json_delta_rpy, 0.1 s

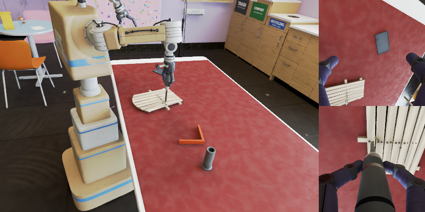R 402 -258 170, 4 3 -100, -1 100 3, 26, tips 0 -19 145, 0 23 146. L 400 292 346, 43 0 -90, 90 13 42, 109, tips 0 63 146, 0 -62 147. Base. Camera -248 -1185 758, 45 70 -56, 86 -51 6

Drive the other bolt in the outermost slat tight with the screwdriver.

{"right": {"grip": 0.09}, "left": {"grip": 0.86}}
